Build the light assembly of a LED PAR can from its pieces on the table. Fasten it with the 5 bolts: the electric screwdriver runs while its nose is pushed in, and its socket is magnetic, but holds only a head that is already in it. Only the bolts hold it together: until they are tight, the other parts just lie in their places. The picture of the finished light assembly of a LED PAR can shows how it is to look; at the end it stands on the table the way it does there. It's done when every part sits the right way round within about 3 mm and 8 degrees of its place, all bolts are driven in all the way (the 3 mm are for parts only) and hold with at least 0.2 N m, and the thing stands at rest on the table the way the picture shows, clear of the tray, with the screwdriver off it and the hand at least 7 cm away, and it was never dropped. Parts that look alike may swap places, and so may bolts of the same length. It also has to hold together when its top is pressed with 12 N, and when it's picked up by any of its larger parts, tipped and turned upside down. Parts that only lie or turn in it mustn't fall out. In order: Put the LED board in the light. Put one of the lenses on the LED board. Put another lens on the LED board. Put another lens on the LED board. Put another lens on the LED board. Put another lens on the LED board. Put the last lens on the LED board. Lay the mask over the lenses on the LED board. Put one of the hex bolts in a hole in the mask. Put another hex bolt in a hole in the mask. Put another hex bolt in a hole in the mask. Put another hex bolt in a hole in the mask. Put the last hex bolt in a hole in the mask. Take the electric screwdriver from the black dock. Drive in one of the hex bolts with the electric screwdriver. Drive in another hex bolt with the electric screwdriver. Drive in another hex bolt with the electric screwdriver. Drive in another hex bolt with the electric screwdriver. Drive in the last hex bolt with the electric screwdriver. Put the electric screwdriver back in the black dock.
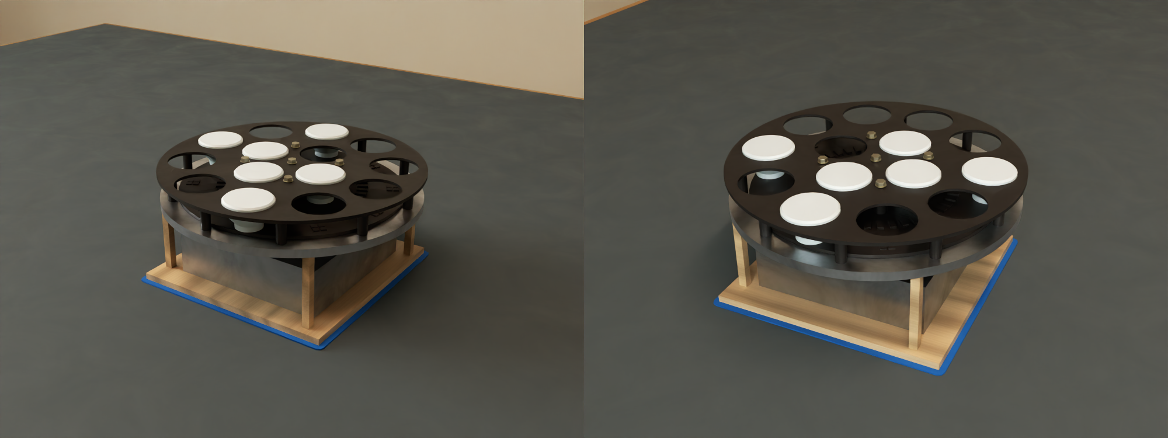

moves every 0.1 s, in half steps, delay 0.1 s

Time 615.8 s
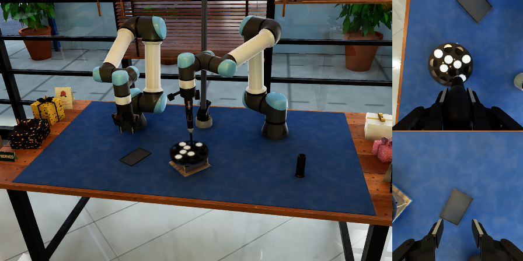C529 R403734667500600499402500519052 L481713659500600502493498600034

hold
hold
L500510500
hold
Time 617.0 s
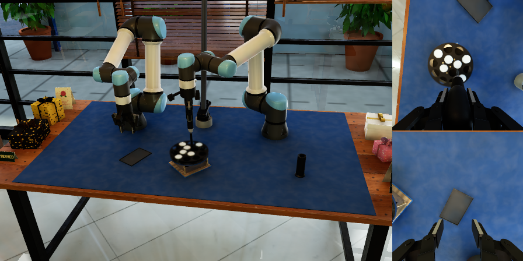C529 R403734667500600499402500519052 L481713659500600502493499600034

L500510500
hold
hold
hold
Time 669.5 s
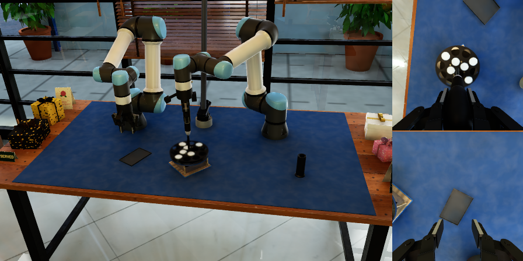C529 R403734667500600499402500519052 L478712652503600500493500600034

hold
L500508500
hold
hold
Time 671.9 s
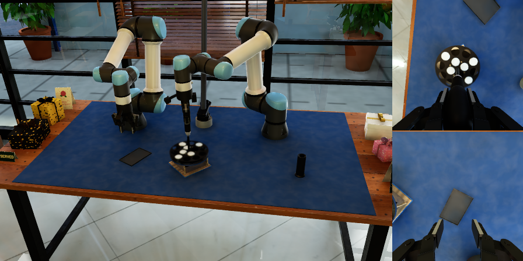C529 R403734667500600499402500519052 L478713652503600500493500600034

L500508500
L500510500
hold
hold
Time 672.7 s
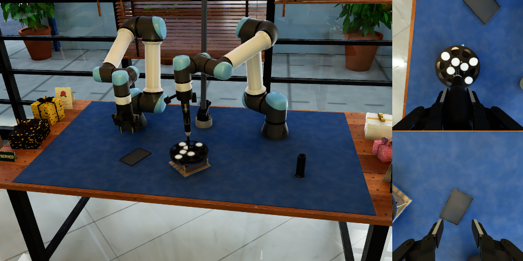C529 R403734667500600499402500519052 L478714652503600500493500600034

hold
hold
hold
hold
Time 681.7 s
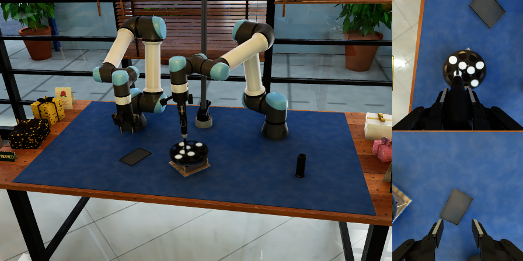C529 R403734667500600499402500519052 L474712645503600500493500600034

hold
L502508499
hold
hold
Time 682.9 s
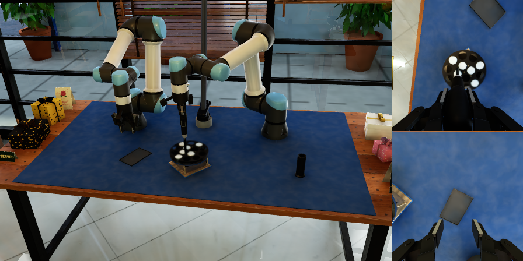C529 R403734667500600499402500519052 L474712645503600500493500600034

hold
hold
hold
hold
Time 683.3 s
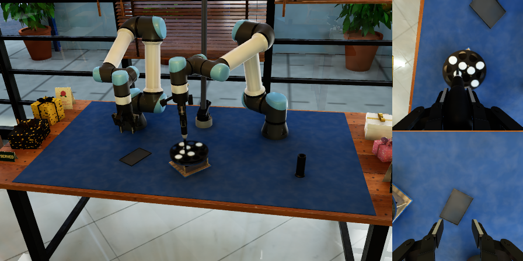C529 R403734667500600499402500519052 L474713645503600500493500600034

hold
L501510502
hold
hold
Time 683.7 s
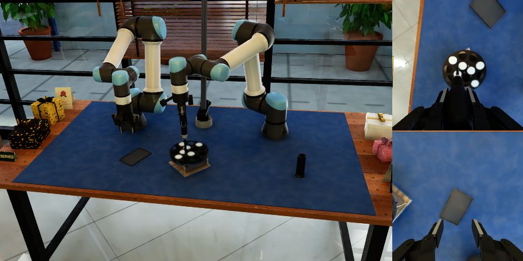C529 R403734667500600499402500519052 L474713645503600500493501600034

hold
hold
hold
hold
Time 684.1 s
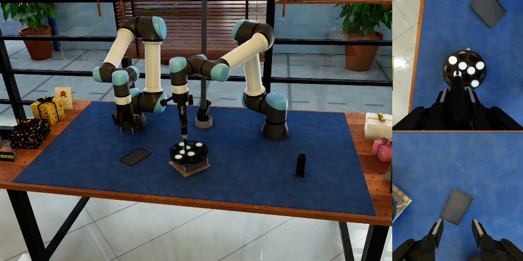C529 R403734667500600499402500519052 L474713645503600500493501600034

hold
L500510500
hold
L502508499
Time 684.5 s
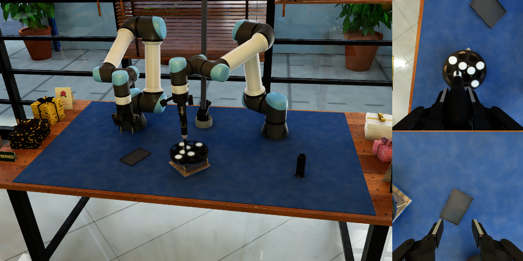C529 R403734667500600499402500519052 L474713645503600500493501600034

hold
hold
L500510500
hold
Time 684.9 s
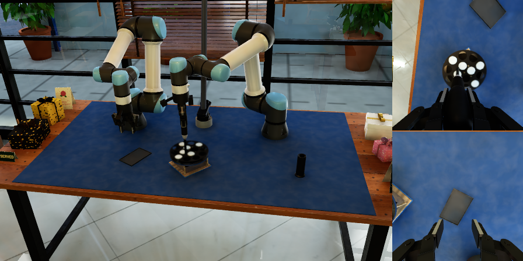C529 R403734667500600499402500519052 L475713645503600500493500600034

hold
hold
hold
hold
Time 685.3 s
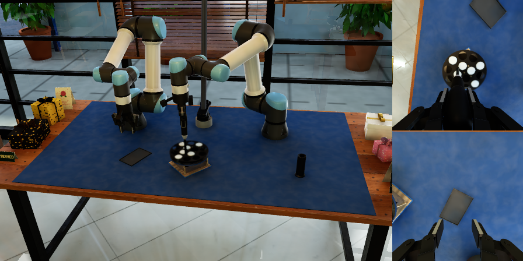C529 R403734667500600499402500519052 L474713645503600500493500600034

hold
L500510500
hold
hold
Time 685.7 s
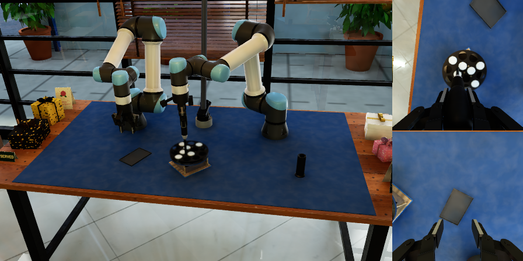C529 R403734667500600499402500519052 L474714645503600500493500600034

hold
hold
hold
hold
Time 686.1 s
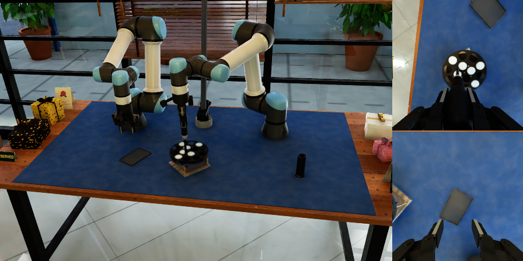C529 R403734667500600499402500519052 L474714645503600500492500600034

hold
L500510500
hold
hold
L500508500
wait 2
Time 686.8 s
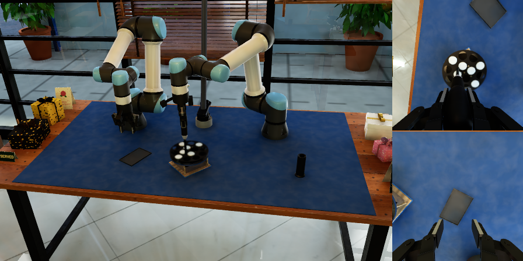C529 R403734667500600499402500519052 L474714645503600500493500600034

hold
hold
L500510500
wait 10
L500500500
L500482500
L515468498
L546460492
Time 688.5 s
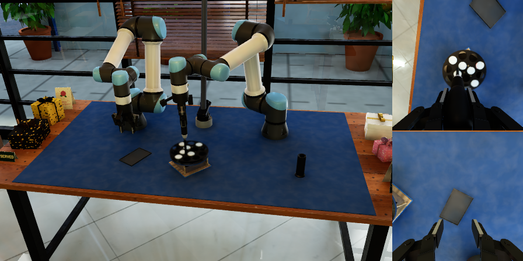C529 R403734666500600500402500519052 L474712645503600500493500600034

L573464486
L590480484
L596490483
L598494482
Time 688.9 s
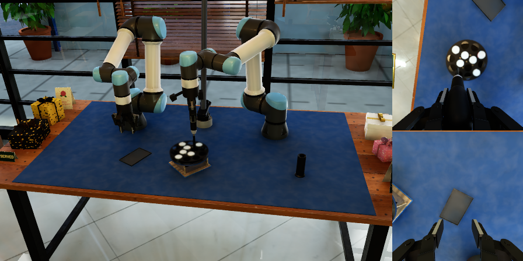C529 R403734667500600499402500519052 L491706642502600500493501600034

L599496481
L600496482
L600496485
L601496487
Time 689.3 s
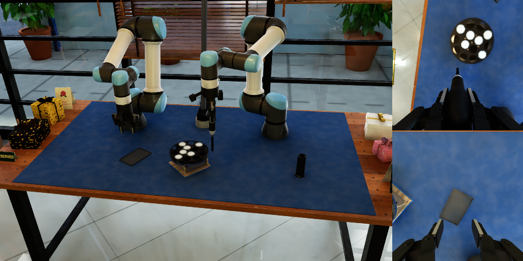C529 R403734666500600499402500519052 L510705638502600500493500600034

L600494490
L597492489
L596490487
L596488483
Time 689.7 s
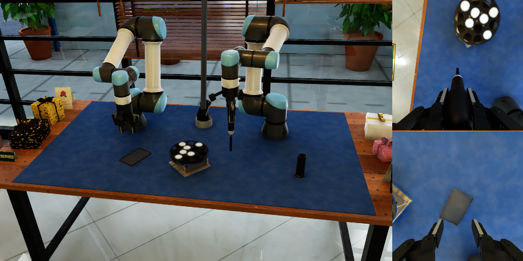C529 R403734666500600499402500519052 L534704635501600500493500600034

L598488482
L599490483
L600492485
L599494483
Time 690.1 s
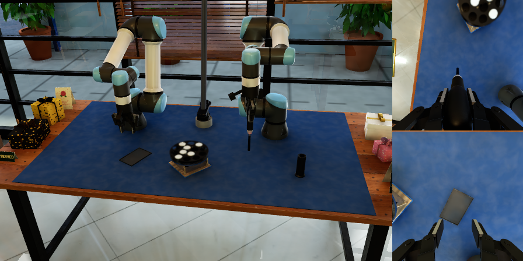C529 R403734667500600499402500519052 L553703632501600500493500600034

L600496482
L599496483
L599494483
L600494485
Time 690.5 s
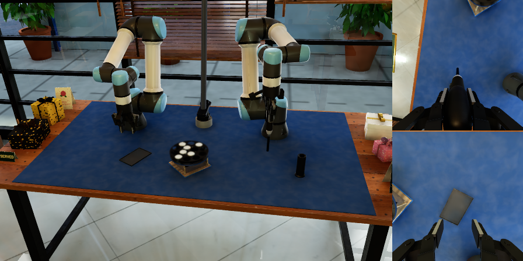C529 R403734667500600499402500519052 L575702629501600500493501600034

L599494488
L599492488
L593492486
L583496488
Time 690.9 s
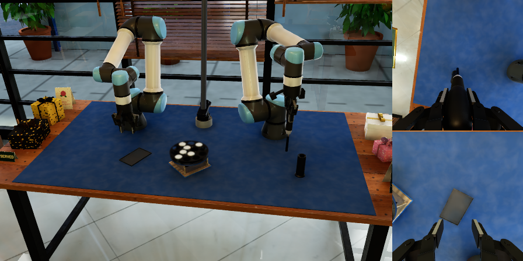C529 R403734667500600499402500519052 L599701626501600499493501600034

L566504490
L540512493
L519514496
hold
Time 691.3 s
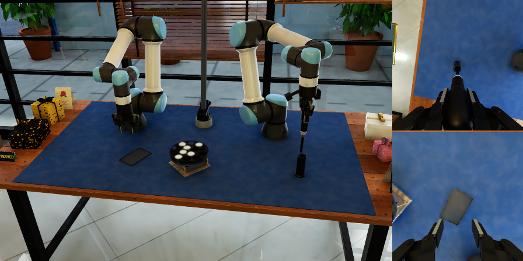C529 R403734666500600499402500519052 L611703624501600500493501600034

L500500500
hold
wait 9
L500500500
L500512496502500499500
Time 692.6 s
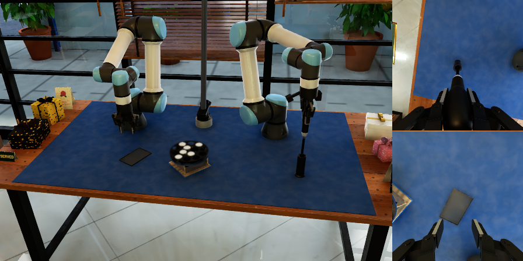C529 R403734666500600499402500519052 L611703624501600499493501600034

L499526494503500498500
L500544496503500498500
L501558497
L500568500500500500500
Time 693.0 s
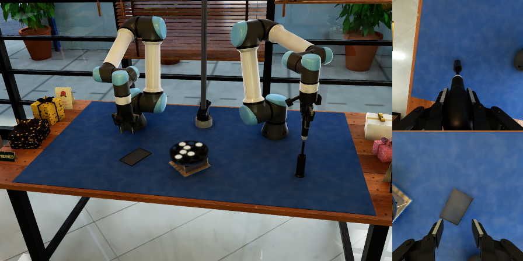C529 R403734667500600499402500519052 L611709623502600501493499600034

L500568500
L500566500
L498560501
L498544501
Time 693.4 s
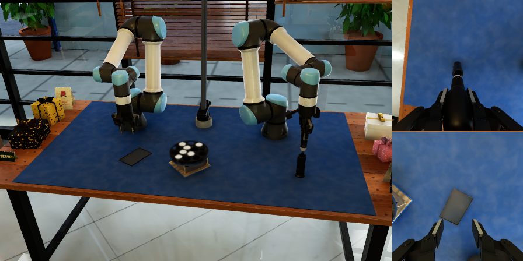C529 R403734667500600499402500519052 L611726623502600502493498600034

L500530500
L501514502
hold
hold
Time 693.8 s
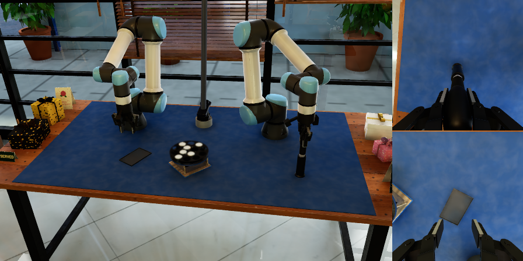C529 R403734667500600499402500519052 L611732623502600502493498600034

hold
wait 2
L501502497
L501506497
L502508499
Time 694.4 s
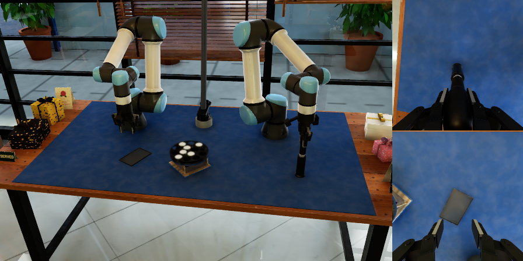C529 R403734667500600499402500519052 L611733623502600502493498600034

L500496500500500500500
hold
hold
hold
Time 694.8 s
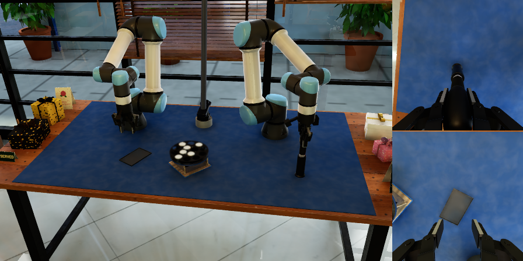C529 R403734666500600499402500519052 L611732623501600502493498600034

hold
hold
L500500500500500500521
hold
hold
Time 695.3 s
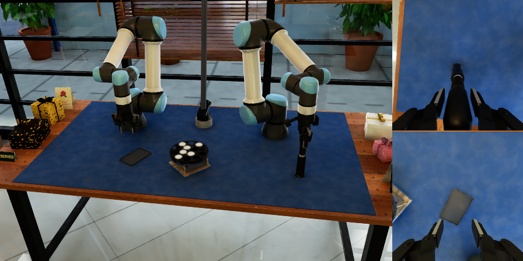C529 R403734667500600499402500519052 L611733623502600502493498600054

hold
hold
L500490500
L502476499
L500458500
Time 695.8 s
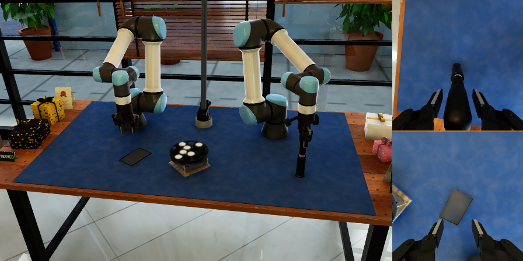C529 R403734667500600499402500519052 L611731623502600502493498600055

L498442501
L498438501
L501448502
L503460501
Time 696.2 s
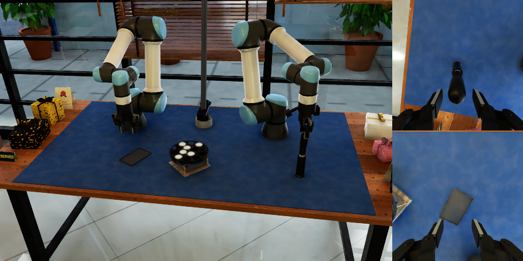C529 R403734666500600500402500519052 L611718623502600502493498600055

L502472499
L500484500
hold
hold
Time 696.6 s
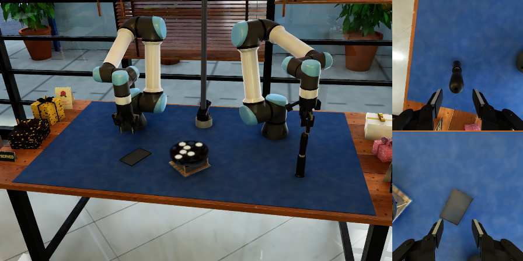C529 R403734667500600499402500519052 L611714624502600502493498600055

hold
hold
hold
hold
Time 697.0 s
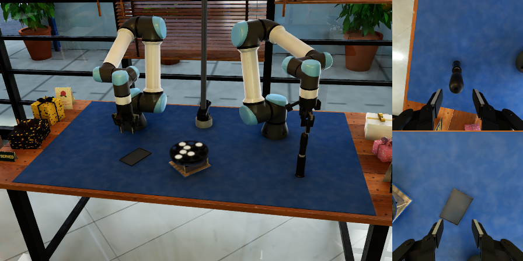C529 R403734667500600499402500519052 L611714624502600502493498600055

hold
hold
hold
hold
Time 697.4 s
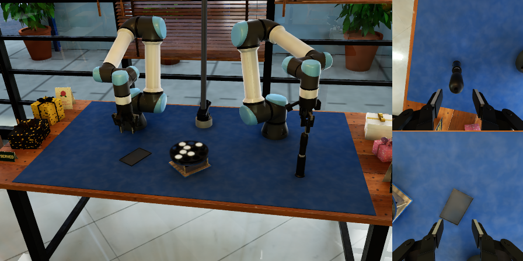C529 R403734667500600499402500519052 L611714623502600502493498600055

done
